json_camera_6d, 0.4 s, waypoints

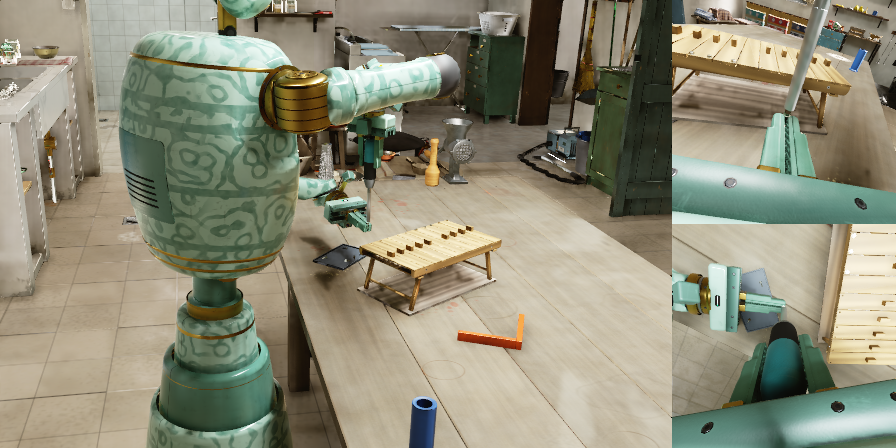R 85 -155 1825, -2 94 34, 82 20 -53, 31. L 77 7 1894, 52 45 -72, -84 15 -51, 2. Base. Camera 1507, 2 -94 -34
{"right": {"position": [0.085, -0.155, 1.825], "rotation": [0.567, -0.269, 0.778, 0.823, 0.204, -0.529], "gripper": 0.031}, "left": {"position": [0.077, 0.007, 1.894], "rotation": [0.121, -0.878, -0.464, -0.844, 0.155, -0.513], "gripper": 0.002}, "base": [0.000, 0.000, 0.000]}

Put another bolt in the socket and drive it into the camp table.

{"right": {"position": [0.086, -0.151, 1.828], "rotation": [0.486, -0.289, 0.825, 0.874, 0.178, -0.453], "gripper": 0.000}, "left": {"position": [0.077, 0.006, 1.893], "rotation": [0.121, -0.878, -0.464, -0.844, 0.155, -0.513], "gripper": 0.004}, "base": [0.000, 0.000, 0.000]}
